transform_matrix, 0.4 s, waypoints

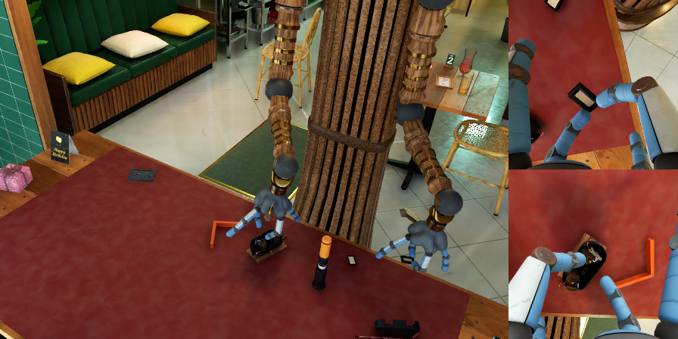R 551 -52 130, 12 -16 -98, -49 -87 8, 40, tips 0 -30 179, 146 0 158, 0 30 178, -145 0 158. L 379 444 101, 3 -15 -99, -90 -44 4, 19, tips 0 20 162, 118 0 177, 0 -19 161, -116 0 177. Base. Camera 1633 504 1267, -71 -40 -58, -51 86 4
right matrix: 0.865 -0.486 0.124 0.551 -0.466 -0.870 -0.162 -0.052 0.187 0.082 -0.979 0.130; gripper: 0.040; thumb: 0.000 -0.030 0.179; index: 0.146 0.000 0.158; middle: 0.000 0.030 0.178; ring: -0.145 0.000 0.158
left matrix: 0.441 -0.897 0.030 0.379 -0.886 -0.440 -0.148 0.444 0.146 0.038 -0.989 0.101; gripper: 0.019; thumb: 0.000 0.020 0.162; index: 0.118 0.000 0.177; middle: 0.000 -0.019 0.161; ring: -0.116 0.000 0.177
base: 0.000 0.000 0.000

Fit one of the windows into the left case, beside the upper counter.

right matrix: 0.884 -0.449 0.130 0.552 -0.432 -0.891 -0.142 -0.053 0.179 0.070 -0.981 0.133; gripper: 0.042; thumb: 0.000 -0.030 0.178; index: 0.146 0.000 0.157; middle: 0.000 0.031 0.179; ring: -0.146 0.000 0.157
left matrix: 0.339 -0.940 0.045 0.361 -0.889 -0.336 -0.312 0.349 0.308 0.066 -0.949 0.132; gripper: 0.004; thumb: 0.000 0.014 0.159; middle: 0.000 -0.011 0.157; ring: -0.115 0.000 0.177
